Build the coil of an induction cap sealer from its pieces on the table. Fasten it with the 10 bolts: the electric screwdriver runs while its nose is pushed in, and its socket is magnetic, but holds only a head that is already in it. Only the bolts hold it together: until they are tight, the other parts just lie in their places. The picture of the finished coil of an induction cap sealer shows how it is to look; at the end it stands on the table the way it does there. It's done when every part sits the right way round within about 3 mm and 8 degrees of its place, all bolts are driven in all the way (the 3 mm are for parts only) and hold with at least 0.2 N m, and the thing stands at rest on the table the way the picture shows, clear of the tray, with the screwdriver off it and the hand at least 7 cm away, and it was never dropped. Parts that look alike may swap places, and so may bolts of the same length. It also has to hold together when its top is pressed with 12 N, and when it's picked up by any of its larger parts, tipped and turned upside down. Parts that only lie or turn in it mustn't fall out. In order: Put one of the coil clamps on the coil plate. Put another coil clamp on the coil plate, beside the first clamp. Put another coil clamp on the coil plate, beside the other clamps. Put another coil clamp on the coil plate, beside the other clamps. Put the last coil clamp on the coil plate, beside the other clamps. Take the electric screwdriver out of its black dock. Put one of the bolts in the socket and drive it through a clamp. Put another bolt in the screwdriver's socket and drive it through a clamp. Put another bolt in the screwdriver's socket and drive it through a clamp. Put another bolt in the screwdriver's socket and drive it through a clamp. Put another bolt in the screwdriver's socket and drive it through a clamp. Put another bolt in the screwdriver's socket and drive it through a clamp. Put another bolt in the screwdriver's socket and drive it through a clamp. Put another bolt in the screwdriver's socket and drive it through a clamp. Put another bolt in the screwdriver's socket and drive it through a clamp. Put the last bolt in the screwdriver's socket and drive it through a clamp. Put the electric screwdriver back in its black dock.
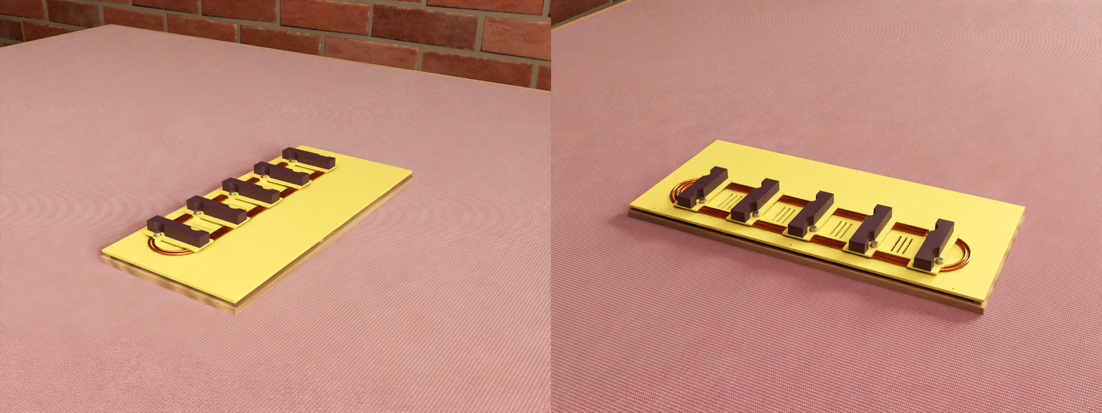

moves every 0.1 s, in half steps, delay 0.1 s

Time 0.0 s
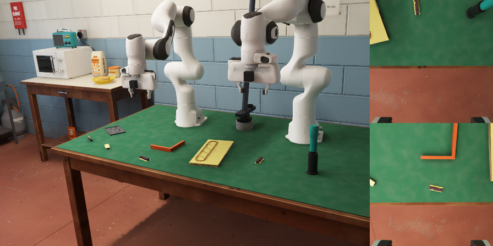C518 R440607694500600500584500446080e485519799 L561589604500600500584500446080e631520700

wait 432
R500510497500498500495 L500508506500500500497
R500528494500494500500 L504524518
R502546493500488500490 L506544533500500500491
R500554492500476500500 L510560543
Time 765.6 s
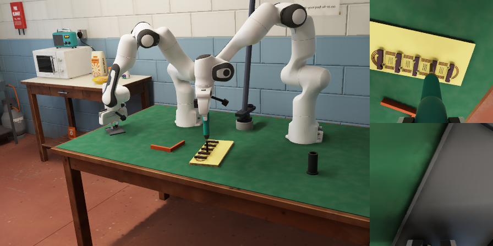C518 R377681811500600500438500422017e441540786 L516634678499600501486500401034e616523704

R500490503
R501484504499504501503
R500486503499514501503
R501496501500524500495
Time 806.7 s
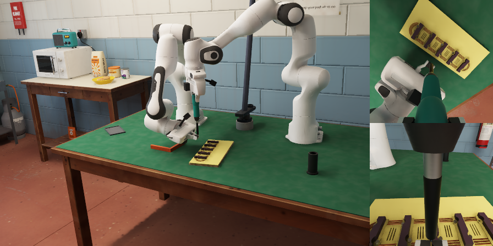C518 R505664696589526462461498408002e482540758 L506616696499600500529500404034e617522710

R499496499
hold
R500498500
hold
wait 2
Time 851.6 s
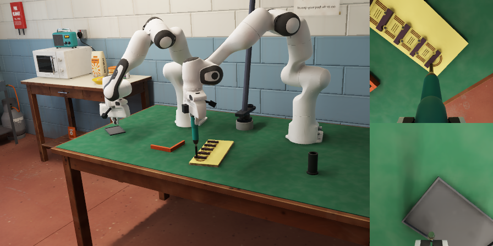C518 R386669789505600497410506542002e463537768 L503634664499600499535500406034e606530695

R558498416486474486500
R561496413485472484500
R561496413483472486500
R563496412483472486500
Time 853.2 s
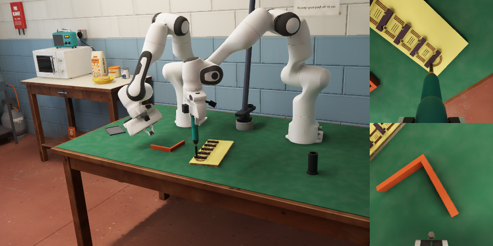C518 R445666726550580467418532454002e478528776 L503634664499600499535500406034e606530695

R596494461470478492500
R598494464472480494500
R598494467470480495500
R597492471470480495500e524502493
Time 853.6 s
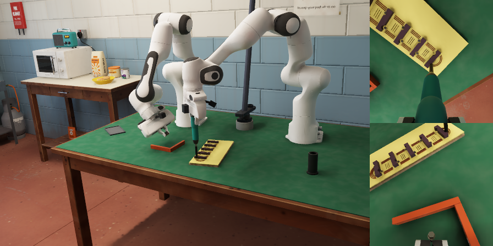C518 R468665716560568459429522433002e481527776 L503634664499600499535500406034e606530695

R595494475470482495500 L500502500
R594498476473486495500 L499504499
R597500476476488495500 L499506499
R602496477480490497500 L500508500
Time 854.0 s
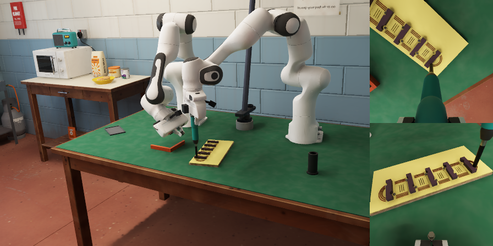C518 R489664711568557454439508421002e486528774 L503634664500600499535500406034e606530694

R602496477484492498500 L500508500
R597500474489494500500 L500508500
R580514479493496498500
R557532487
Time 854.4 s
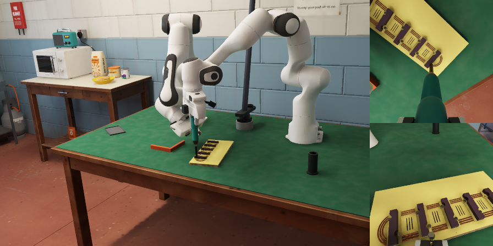C518 R510664705571551452444500417002e493528772 L503635664500600499535500406034e605530694

R533544494
R514546497e521532458 L500508500
R501536499
R499520499
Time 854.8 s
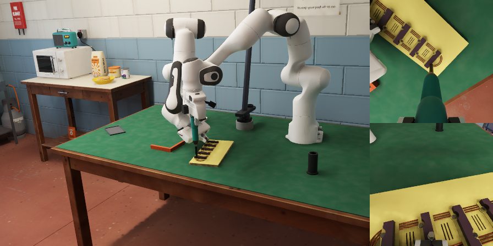C518 R517671704572551452445500417002e498534764 L503635664500600499535499406034e605530694

R499508499
R499504499
R499504499 L503508500
R499506499
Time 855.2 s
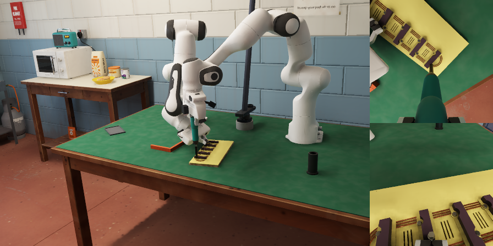C518 R517674704572550452444500417002e498536762 L503635664500600499535499406034e605530694

hold
R500506500
hold
hold
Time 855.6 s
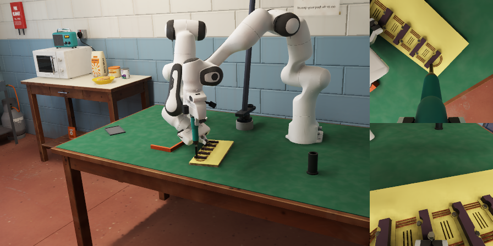C518 R517674703572550452444500417002e498536762 L503635664499600499535500406034e605530694

hold
hold
hold
L500508500
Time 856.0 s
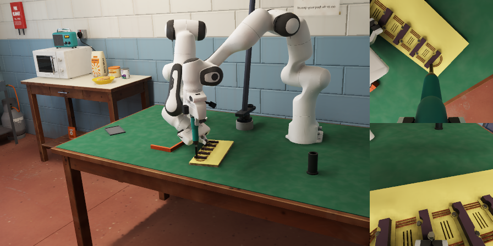C518 R517674703572550452444500417002e498536762 L503635664499600499535500406034e605530694

hold
hold
hold
hold
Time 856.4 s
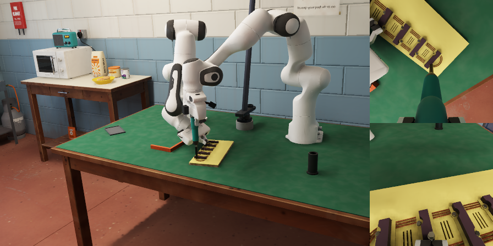C518 R517674703572550452444500417002e498536762 L503635664499600499535499406034e605530694

L499508499
hold
hold
hold
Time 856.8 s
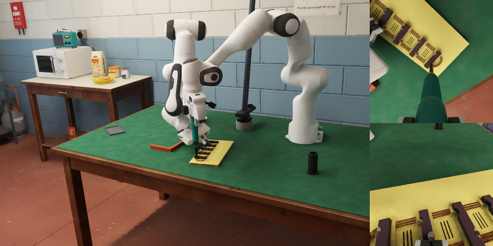C518 R517674703572550452444500417002e498536762 L503635664500600500535500406034e605530694

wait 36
L500498500
L501484501
L500468506
L500450511
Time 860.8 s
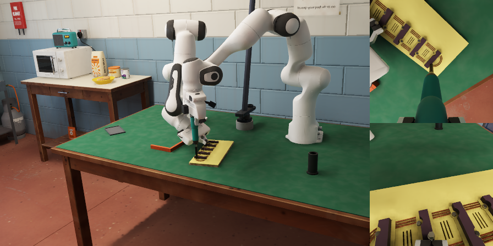C518 R517674703572550452444500417002e498536762 L503635664499600499535499406034e606530694

L501456513500502500500
L501476510500504500500
R499492499 L500484514501506499500
R497474497 L498478518500508500500
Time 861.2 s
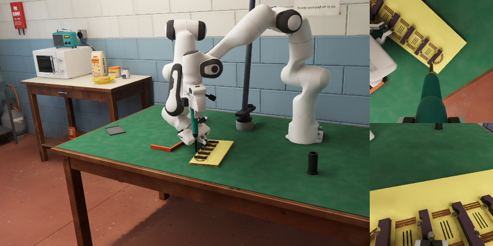C518 R517674703572550452444500417002e498536762 L503627666499600499534499406034e609527697

R490456490499498499500 L497472525500510500500
R481452483497496497500 L497470528500512500500
R476462475497488491500 L497466531500516500500
R475478471493482484500 L498464532500518500500
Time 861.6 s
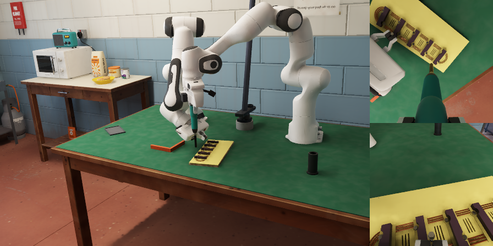C518 R515666701573549452445500416002e496532767 L503622672499600499527500404034e611526700

R474490470491478479500 L498466535500520500500
R469496468491476479500 L499464537500520500500
R467496468491478479500 L499464540500520500500
R468496470491480479500 L501468538500520500500
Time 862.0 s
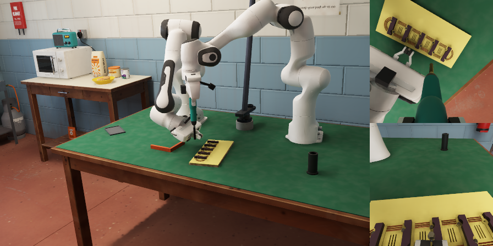C518 R509663695585537463459501409002e491537761 L502614679499600500512500401034e614524704

R472496474492486483500 L504478535501514499500
R476498478495490489500 L504490530501508499500
R485500487 L501504521500504500500
L498518510
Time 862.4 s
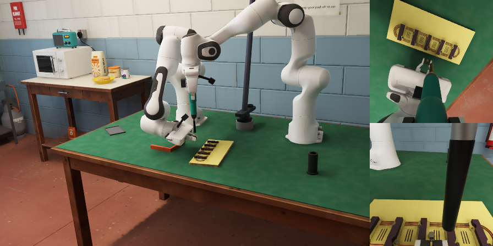C518 R503662689593524472471500404002e485544753 L503610687499600500501500400034e616522707

R499500499 L500516503
hold
R500498500 L500498500
R500498500
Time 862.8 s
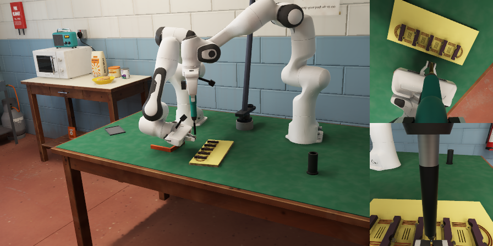C518 R502662688593524472471500404002e485545752 L503613688499600500500500400034e615523707

hold
hold
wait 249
R499498501
R499494501
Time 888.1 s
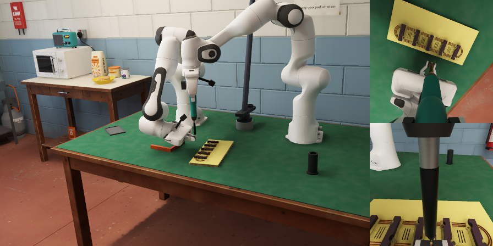C518 R502662688593524472471500404002e485545753 L503613688499600500500500400034e615523707

R499492501
R499492501
hold
R500496500
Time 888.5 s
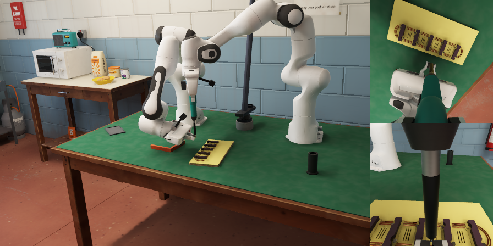C518 R502661689593524472471500404002e485544754 L503613688499600500500500400034e615523707

R500496500
R500496500
hold
R500498500
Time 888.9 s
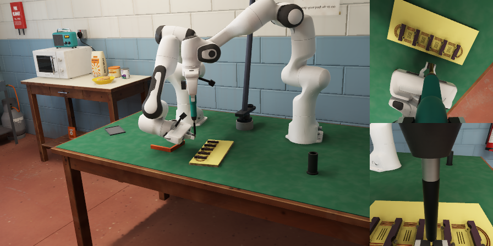C518 R502660689593524472471500404002e485543754 L503613688499600500500500400034e615523707

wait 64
R500500500500500500514
R500500500500500500508
hold
hold
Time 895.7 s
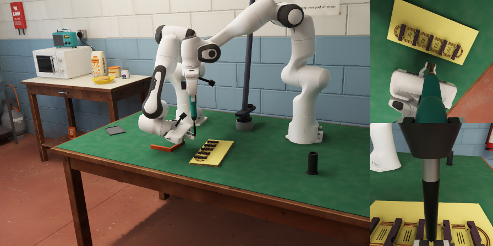C518 R502660689593524472471500404011e485543754 L503613688499600500500500400034e615523707

hold
hold
R494498503 L500490497
R479496507 L503478494
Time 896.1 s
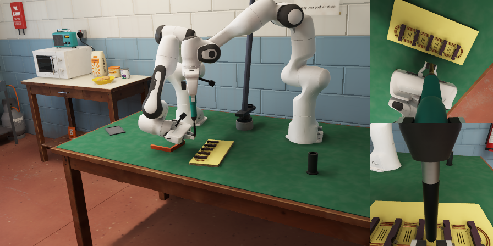C518 R502660689593524472471500404009e485543754 L503613688499600500500500400034e615523707

R464492509e494498503 L507482482
R456488515500500500503 L512504463500502500500
R459486515500500500497 L520526442500504500500
R463486511 L527536430500508500500
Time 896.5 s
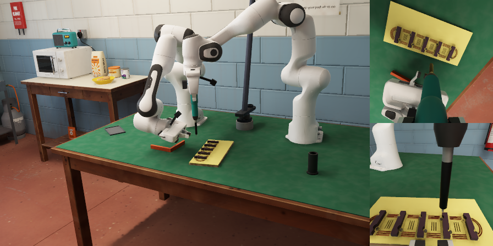C518 R494658691593524471471500404012e483543755 L505612682499600500499500400034e616522707

R479490507 L530544427500508500500
L527554435500506500500
L519558454
R501500499 L510552473
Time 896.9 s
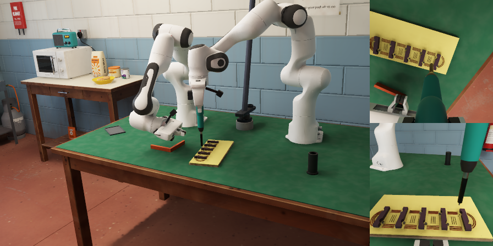C518 R490656692593524471470500405003e481541756 L510621669499600500494500400034e616523703

L504544490
R500500500 L501532499
L501520501
L500506500
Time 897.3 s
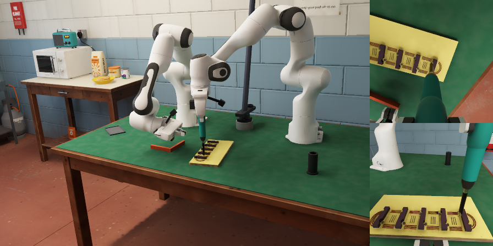C518 R490656692593524471471500404003e481542756 L511631666499600500494500400034e613525699

hold
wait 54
L500500500
L500502500
hold
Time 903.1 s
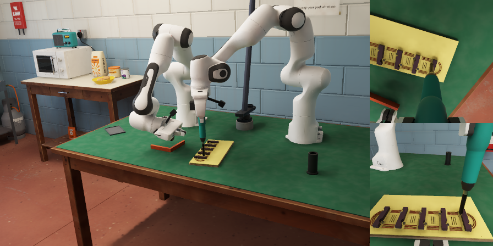C518 R490656692593524471471500404003e481542756 L511632666499600500494500400034e612525698

L500500500
L501502499
L501504499
hold
hold
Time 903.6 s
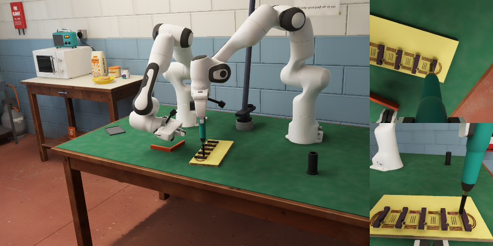C518 R490656692593524471471500404003e481542756 L511633666499600500494500400034e612526698

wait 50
L503498500
L503494500
hold
L499496499
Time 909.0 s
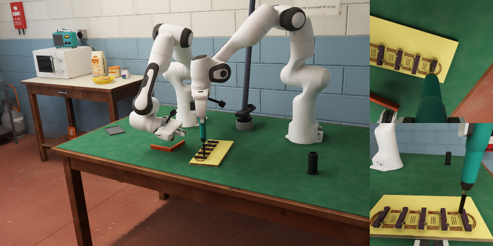C518 R490656692593524471471500404003e481542756 L512633666499600500494500400034e612525699

L499500499
L500502500
hold
L500502500
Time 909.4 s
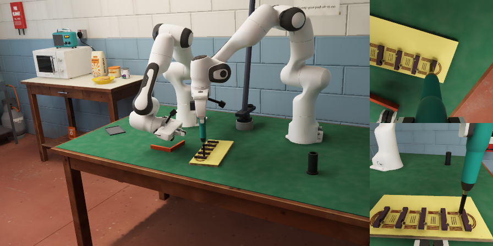C518 R490656692593524471471500404003e481542756 L512633665499600500494500400034e612525698

L500504500
hold
hold
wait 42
L501496501
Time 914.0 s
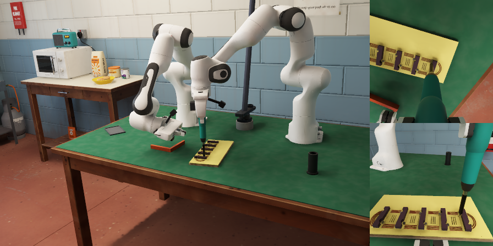C518 R490656692593524471471500404003e481542756 L512633665499600500494500400034e612525698

L500494503
hold
hold
L500500500
L500502500
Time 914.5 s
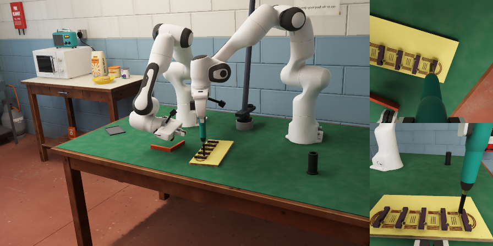C518 R490656692593524471471500404003e481542756 L512632666499600500494500400034e612525699

L500502500
L500502500
hold
L500500500
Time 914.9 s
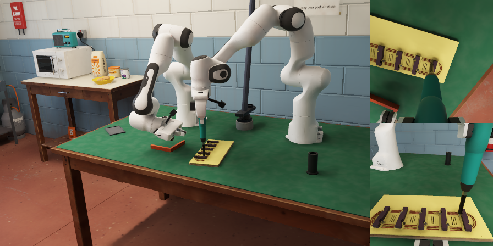C518 R490656692593524471471500404003e481542756 L512633666499600500494500400034e612525698

hold
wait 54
R513502499500500503500
R533506499501500507503 L500500500
R552512497505502514500
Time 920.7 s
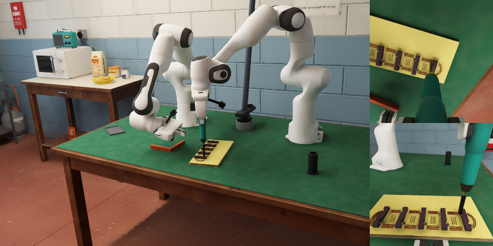C518 R491656692593524471470500404003e482541756 L512633666499600500494500400034e612526698

R564520494509504524495
R572526494509504530500 L500500500
R574532496509504530500
R558540497507504521500
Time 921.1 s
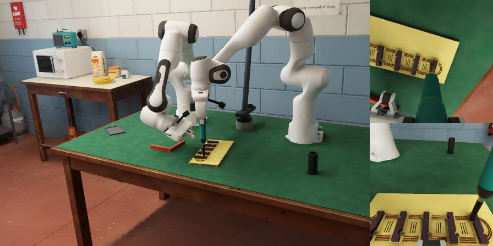C518 R504660691587540471469500405000e490537760 L512634666499600500494500400034e612526698

R541544497503502511500 L500500500
R520546498 L500502500
R509540497e513526473 L500504500
R499530499 L500506500
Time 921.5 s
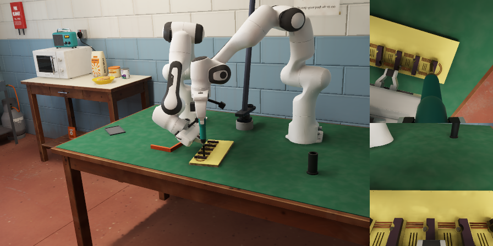C518 R514669691582549472467500405000e495540757 L512634666499600500494500400034e612526698

R499516501 L500508500
L501508501
R501504501 L501508501
hold
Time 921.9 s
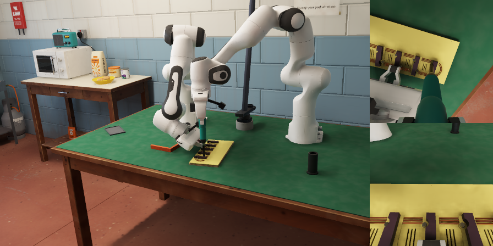C518 R513673691582549471467500406000e497543755 L512634666499600500494500400034e611526698

R500504500
R500504500 L500508500
hold
hold
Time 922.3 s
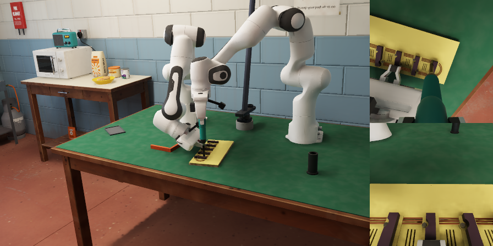C518 R514674691582549471467500406000e497543754 L512635666499600500494500400034e611526698

hold
L500508500
hold
hold
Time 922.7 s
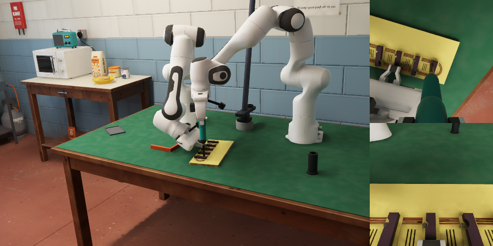C518 R514674691582549471467500406000e497543754 L512635666499600500494500400034e611526698

L501508501
hold
L500508500
L500508500
